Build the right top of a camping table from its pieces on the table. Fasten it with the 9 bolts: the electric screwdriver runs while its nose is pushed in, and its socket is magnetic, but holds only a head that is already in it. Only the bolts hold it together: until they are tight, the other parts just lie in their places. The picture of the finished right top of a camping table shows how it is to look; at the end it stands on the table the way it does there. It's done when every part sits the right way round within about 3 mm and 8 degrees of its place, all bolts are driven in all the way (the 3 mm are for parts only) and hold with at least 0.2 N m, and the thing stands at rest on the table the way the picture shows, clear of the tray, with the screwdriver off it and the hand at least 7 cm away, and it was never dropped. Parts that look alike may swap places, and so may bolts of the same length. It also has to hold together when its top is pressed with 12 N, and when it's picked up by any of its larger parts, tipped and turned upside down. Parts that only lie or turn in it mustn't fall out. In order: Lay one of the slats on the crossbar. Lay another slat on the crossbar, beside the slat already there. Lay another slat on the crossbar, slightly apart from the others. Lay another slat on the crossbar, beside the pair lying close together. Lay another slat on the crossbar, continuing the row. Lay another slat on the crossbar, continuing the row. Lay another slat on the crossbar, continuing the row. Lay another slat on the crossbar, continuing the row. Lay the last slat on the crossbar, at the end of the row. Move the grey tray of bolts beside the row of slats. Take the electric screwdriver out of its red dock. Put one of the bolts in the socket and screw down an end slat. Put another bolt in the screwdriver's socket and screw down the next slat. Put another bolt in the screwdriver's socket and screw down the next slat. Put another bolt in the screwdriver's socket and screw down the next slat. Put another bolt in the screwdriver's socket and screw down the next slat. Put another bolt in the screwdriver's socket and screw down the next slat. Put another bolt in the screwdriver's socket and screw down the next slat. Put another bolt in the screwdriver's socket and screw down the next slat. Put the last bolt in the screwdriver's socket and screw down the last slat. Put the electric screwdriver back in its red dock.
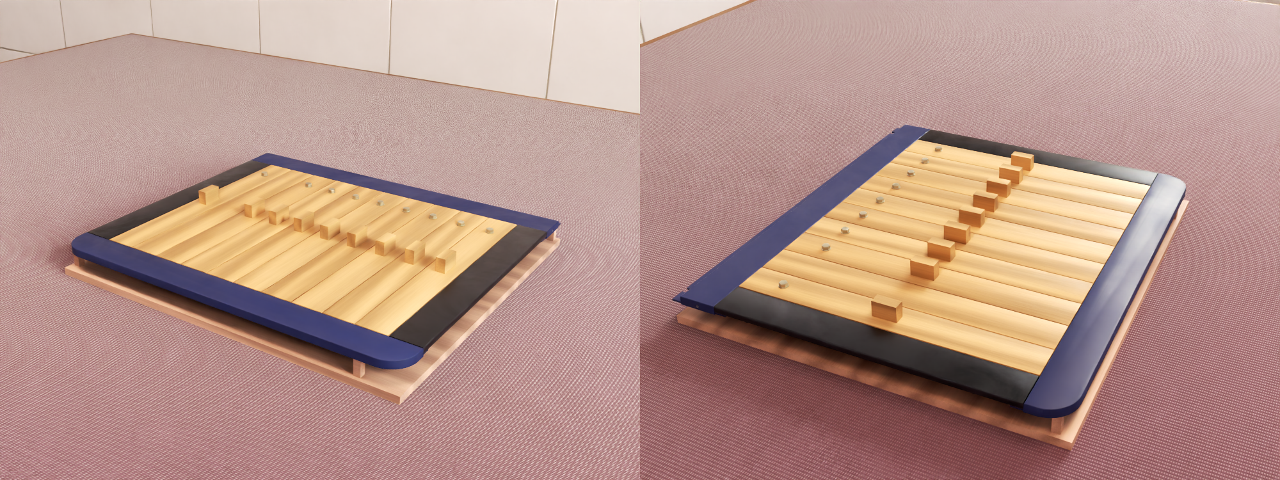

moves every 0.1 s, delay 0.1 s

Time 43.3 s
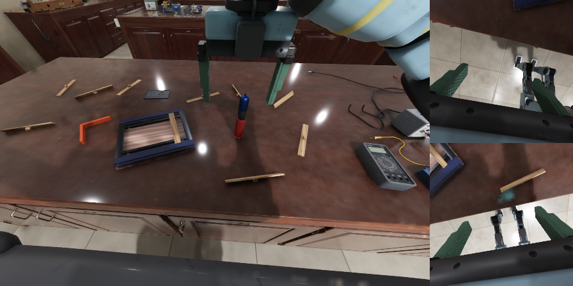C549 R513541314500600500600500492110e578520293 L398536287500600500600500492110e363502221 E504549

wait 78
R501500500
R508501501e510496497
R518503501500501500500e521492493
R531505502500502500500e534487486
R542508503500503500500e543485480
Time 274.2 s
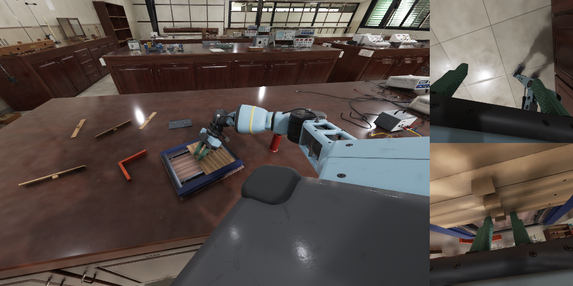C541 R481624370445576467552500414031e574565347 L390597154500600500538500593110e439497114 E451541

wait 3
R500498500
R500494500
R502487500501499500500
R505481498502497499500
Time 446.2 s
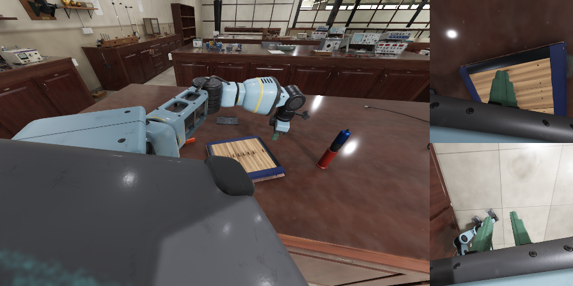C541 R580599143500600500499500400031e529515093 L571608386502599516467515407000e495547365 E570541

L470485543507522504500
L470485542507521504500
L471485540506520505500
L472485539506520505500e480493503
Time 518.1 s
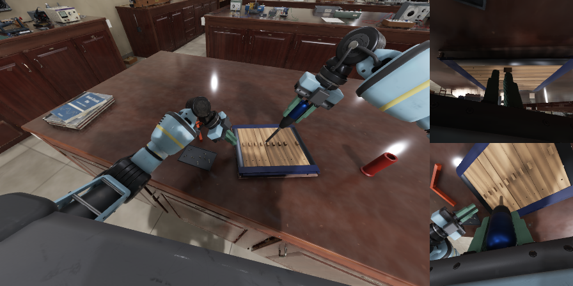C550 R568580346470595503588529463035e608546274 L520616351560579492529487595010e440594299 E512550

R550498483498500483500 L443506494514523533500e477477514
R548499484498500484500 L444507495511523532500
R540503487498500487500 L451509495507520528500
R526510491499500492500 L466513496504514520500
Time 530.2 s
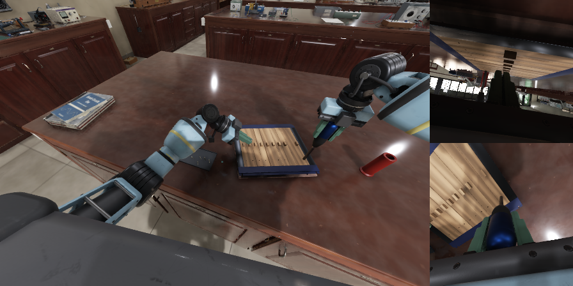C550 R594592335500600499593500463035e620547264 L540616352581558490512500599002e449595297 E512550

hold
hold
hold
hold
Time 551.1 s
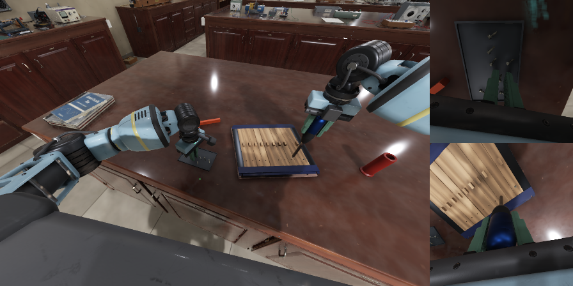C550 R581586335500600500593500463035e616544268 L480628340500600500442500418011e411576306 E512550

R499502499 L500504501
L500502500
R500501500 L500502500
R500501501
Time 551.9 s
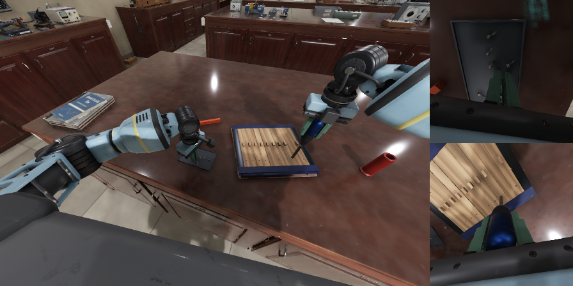C550 R580588335500600500593500463035e617545268 L479630340500600500442500418005e411577306 E512550

R500502500
hold
hold
L500502500500500500505
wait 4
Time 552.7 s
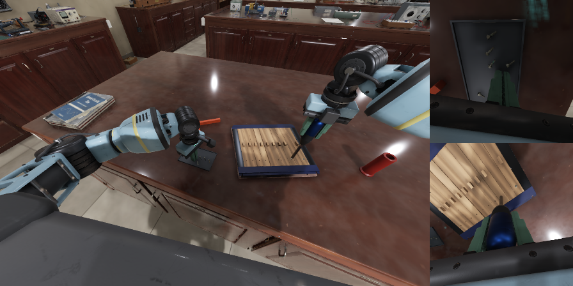C550 R580588335500600500593500463035e617545268 L479630340500600500442500418002e411577306 E512550

hold
hold
hold
hold
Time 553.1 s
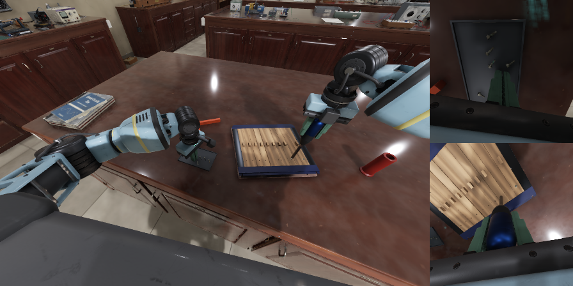C550 R580588335500600500593500463035e617545268 L479630340500600500442500418002e411577306 E512550

hold
hold
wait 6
L500500500
R501501500 L500497500
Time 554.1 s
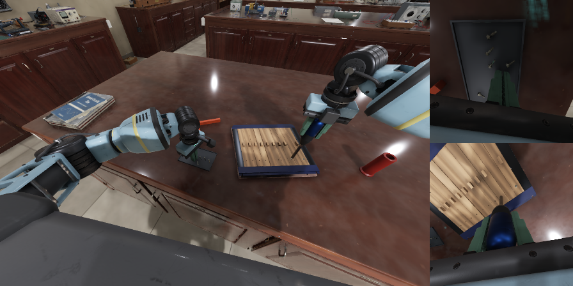C550 R580588335500600500593500463035e617545268 L479630340500600500442500418002e411577306 E512550

R501500500 L500490500
R501499500 L501480501500499500500
R500497500 L504476501499493498500
L510479501498484496500
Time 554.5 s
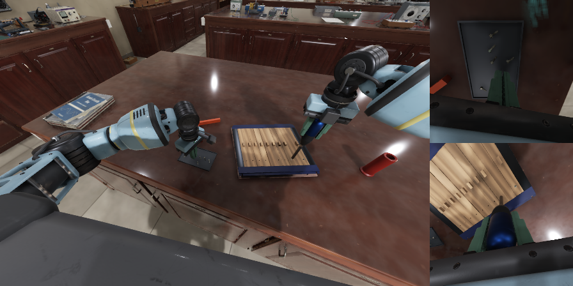C550 R581588335500600500593500463035e617545267 L480624340500600500444500417002e410575306 E512550

L516485502498474494500
L520491503496465492500
R500500500 L524496504494460490500e509508500
R500501500 L526498505492456489500
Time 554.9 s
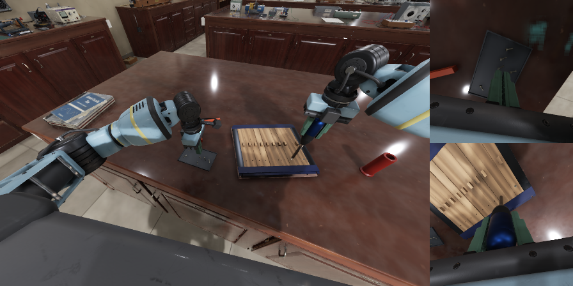C550 R581588335500600500593500463035e617545267 L487619341511599498484499401002e413575307 E512550

R500501500 L528498506490454489500
L528499506487454489500
R500500500 L528499505485454489500
L527498506483454490500
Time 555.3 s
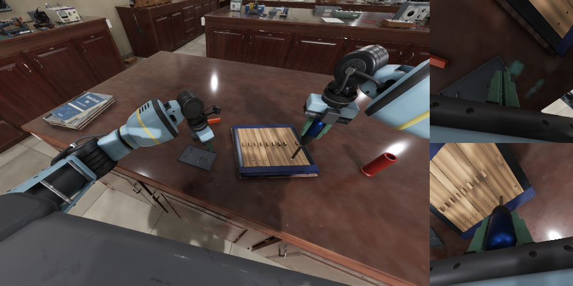C550 R581588334500600500593500463035e617545267 L499618344530595495549480415002e419580306 E512550

L527498506481455490500
L528498506479456490500
L528498506477457491500e516510496
L527497506475459491500
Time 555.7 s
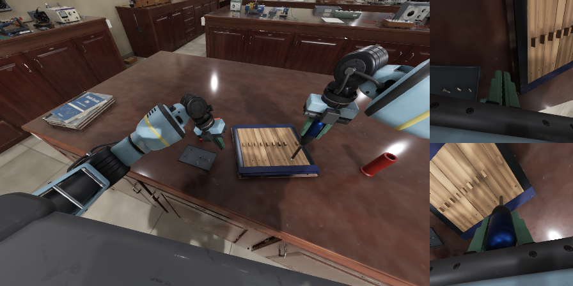C550 R581588334500600500593500463035e617545267 L511617346547588493584452473002e426587304 E512550

L526498505473460491500
L526498505472462491500
L526497505472465492500
L525497505470466492500
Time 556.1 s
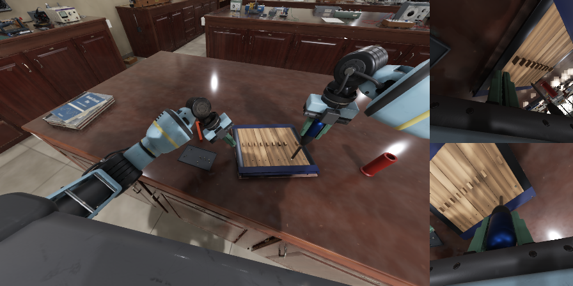C550 R581588335500600500593500463035e617545267 L523616348563577491572446543002e434591301 E512550

L524497505469468492500
L523498505469470493500
L523498505470473493500
L521500505471475494500
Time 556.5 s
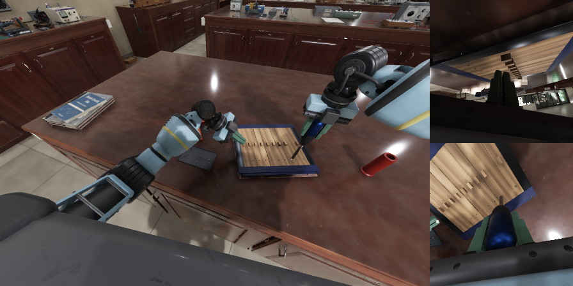C550 R581588335500600500593500463035e617545267 L534615351575565490536473589002e443594299 E512550

L516502504476481495500
L509503502487489497500
L504503501495495499500
hold
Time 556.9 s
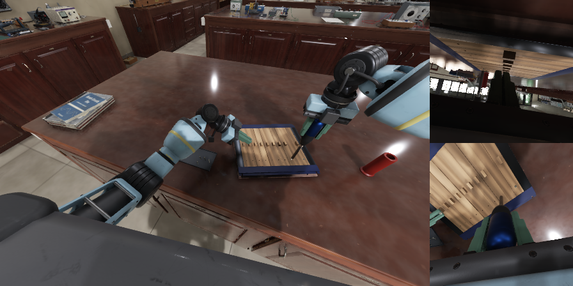C550 R581588335500600500593500463035e617545267 L540616352581558491512499599002e449596296 E512550

hold
L500500500500500500500
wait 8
R500500500
hold
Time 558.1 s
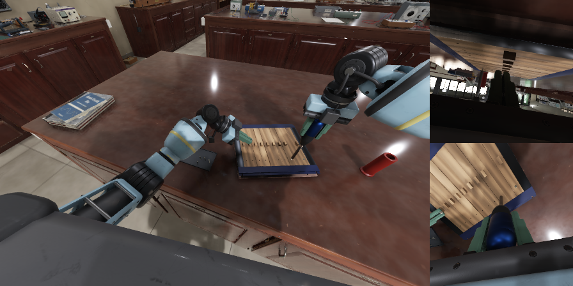C550 R581588335500600500593500463035e617545267 L540616352581557491511500599002e449596296 E512550

R500500500
R500501500
R500502500
R500502500
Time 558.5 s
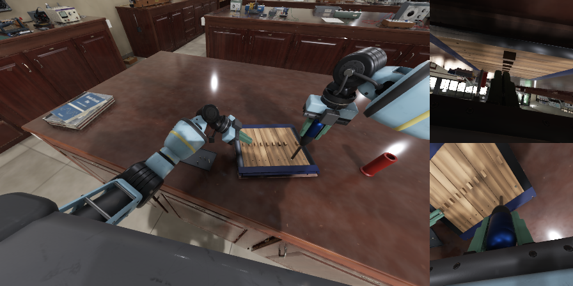C550 R581589335500600500593500463035e617546267 L540616352581557491511500599002e449596296 E512550

R500503500
R500504500
R500504500
R500504500
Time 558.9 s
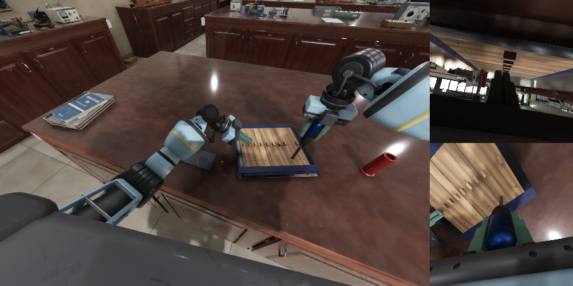C550 R581590335500600500593500463035e617546267 L540616352581557491511500599002e449596296 E512550

L500500500
R499504500
R500504499
hold
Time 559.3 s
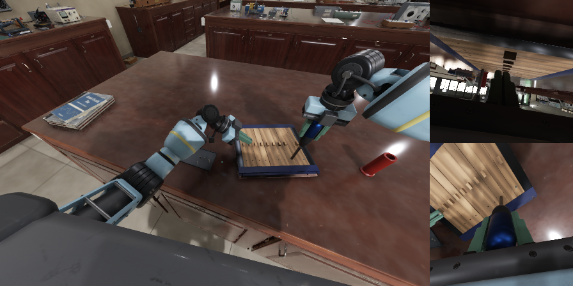C550 R580590335500600500593500463035e617546267 L540616352581557491511500599002e449596296 E512550

hold
R501504500
R501505501
hold
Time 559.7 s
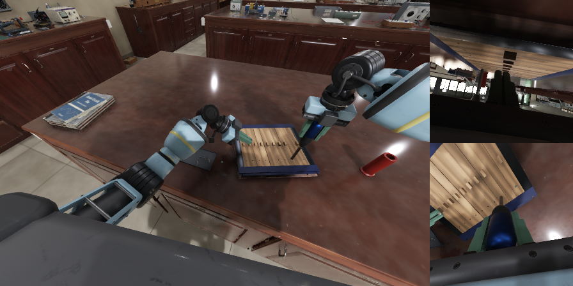C550 R581590334500600500593500463035e617546267 L540616352581557491511500599002e449596296 E512550

R500504501
hold
R500504500
hold
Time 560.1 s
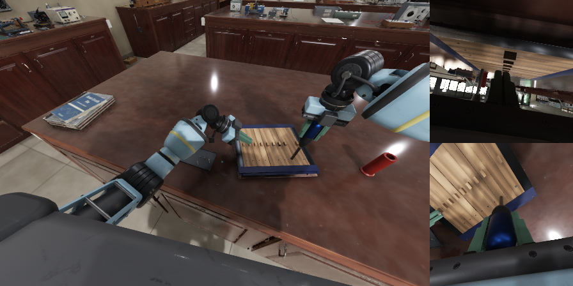C550 R581590335500600500593500463035e617546268 L540616352581557491511500599002e449596296 E512550

R500505500
hold
hold
hold
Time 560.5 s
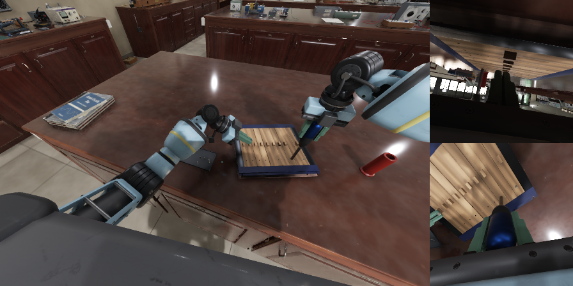C550 R581591335500600500593500463035e617547267 L540616352581557491511500599002e449596296 E512550

hold
hold
hold
R500505500
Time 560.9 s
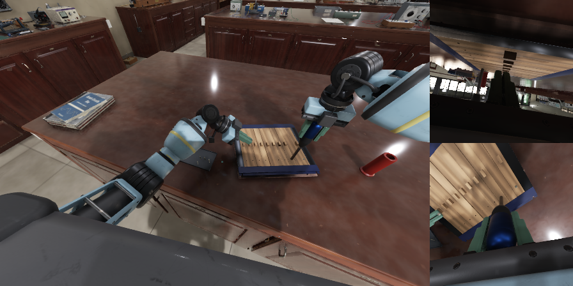C550 R581591335500600500593500463035e617547267 L540616352581557491511500599002e449596296 E512550

hold
hold
hold
hold
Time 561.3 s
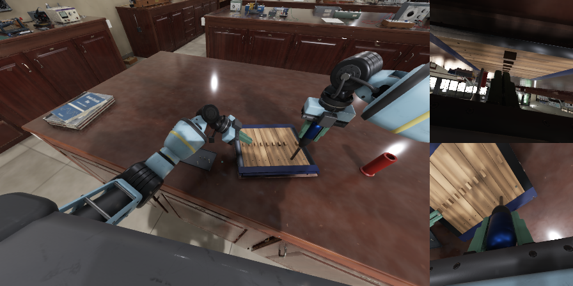C550 R581591335500600500593500463035e617547267 L540616352581557491511500599002e449596296 E512550

R500505500
hold
hold
hold
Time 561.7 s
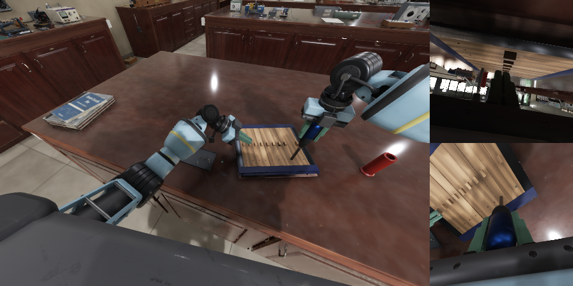C550 R580591335500600500593500463035e617547267 L540616352581557491511500599002e449596297 E512550

hold
R500505500
hold
hold
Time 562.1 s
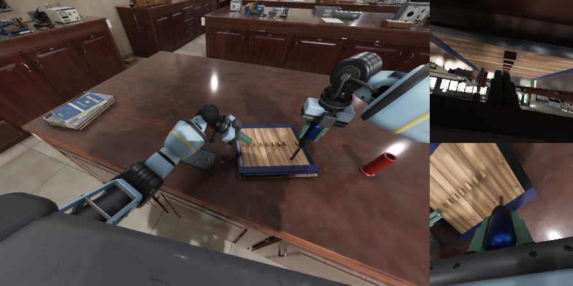C550 R580591335500600500593500463035e617547267 L540616352581557491511500599002e449596297 E512550

hold
hold
hold
hold
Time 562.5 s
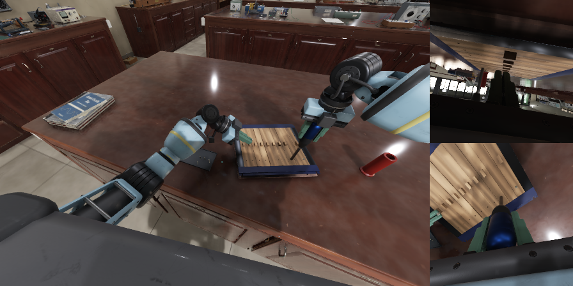C550 R580591335500600500593500464035e617547267 L540616352581557491511500599002e449596296 E512550

hold
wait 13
R501503500
R501502500
R500500500500499500500
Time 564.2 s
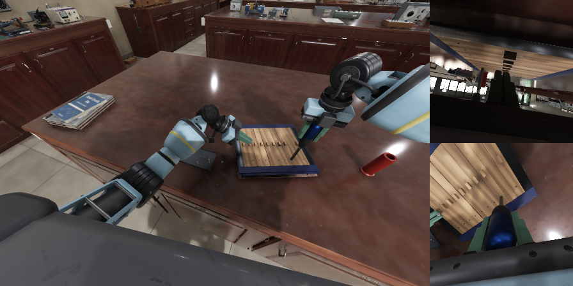C550 R581591334500600500593500463035e617547267 L540616352581557491511500599002e449596296 E512550

R500498500500497500500
R500497500500496500500
R500496500500497500500
R500495500500498500500
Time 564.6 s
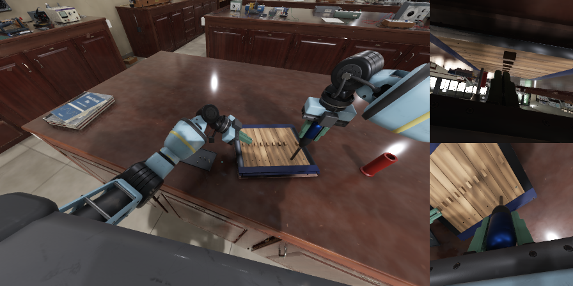C550 R580591334500600500594500466035e617546267 L540616352581557491511500599002e449596296 E512550

R501494500
hold
R500499500
hold
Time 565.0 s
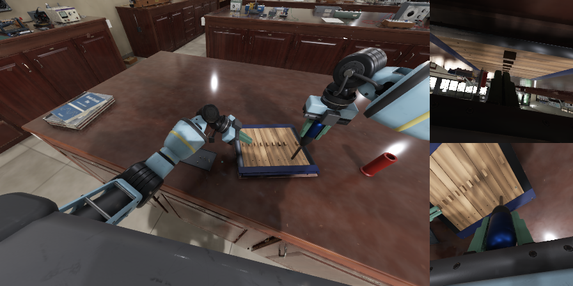C550 R581589334500600500595500468035e617546267 L540616352581557491511500599002e449596296 E512550

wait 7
R500496500500501500500
R499491501500502501500
R492484506500503505500
R483479512501504509500
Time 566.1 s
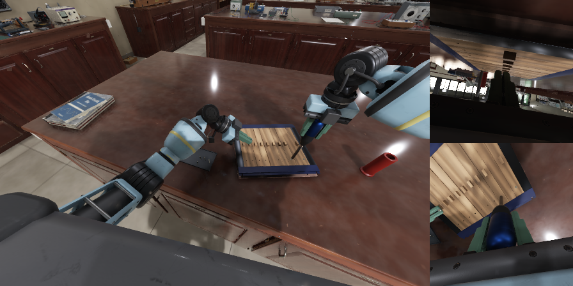C550 R581588335499600500594501467035e617545267 L540616352581557491511500599002e449596296 E512550

R473478519502503514500
R467481524502501518500
R465484526502500520500
R466487525502500519500
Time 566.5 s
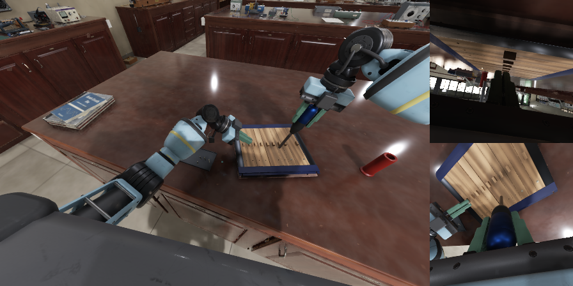C550 R570579342480598502591520463035e611544272 L540616352581557491511500599002e449596296 E512550

R473495519502500514500
R482504512501500508500
R490508506501500504500
R495507502
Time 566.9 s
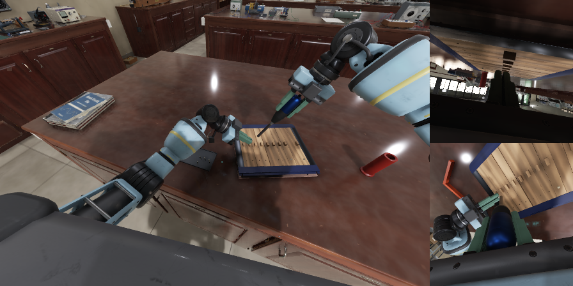C550 R558577351459591504585539464035e604546277 L540616352581557491511500599002e449596296 E512550

R498504500
hold
hold
hold
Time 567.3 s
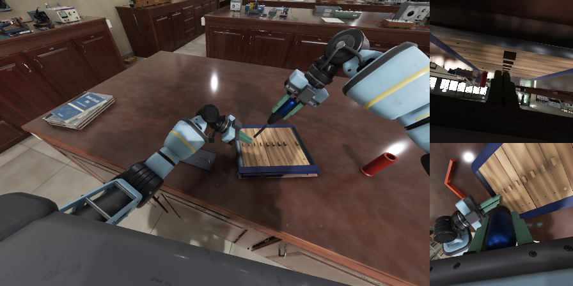C550 R557580351458591505584541464035e603548278 L540616352581557491511500599002e449596296 E512550

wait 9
R500499499
R498500498
R497502497
R497503497
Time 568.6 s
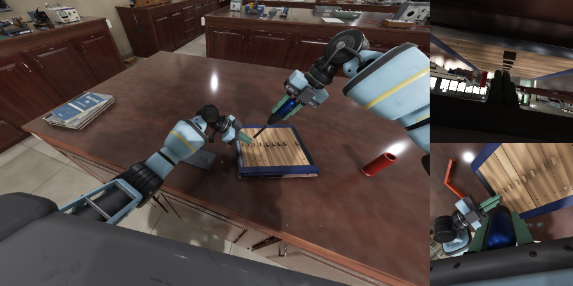C550 R556580351458591505584541464035e604548277 L540616352581557491511500599002e449596296 E512550

R497502498
R497501499
R498502500
R498503500
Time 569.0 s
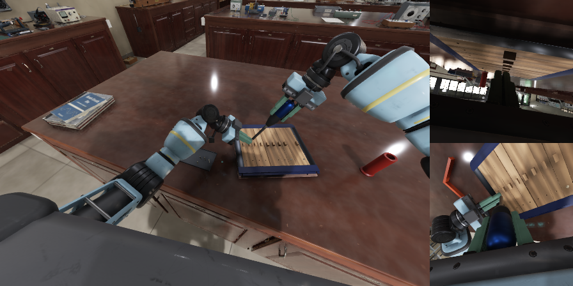C550 R555581350458591505584540464035e604549277 L540616352581557491511500599002e449596296 E512550

R498503500
R498504500 L500499500
R498505500
R497506501
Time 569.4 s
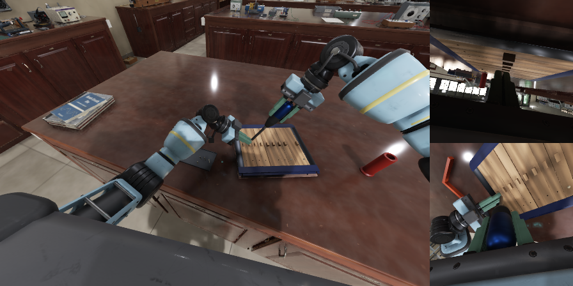C550 R555582350458591505584540464035e604549277 L539616352581558491511500599002e449596296 E512550

R497505501
R498504500
R498503500
R499503500500501501500
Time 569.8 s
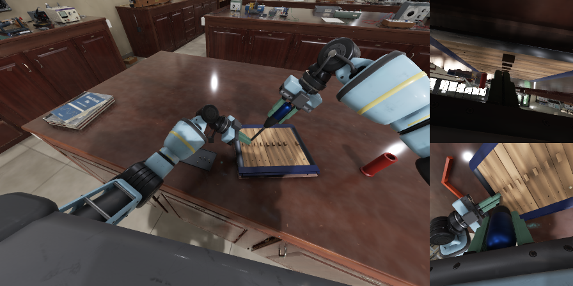C550 R554583351458591504584540464035e603550277 L539617352581558491511500599002e449596296 E512550

hold
R499501500
R500500499
R501498499
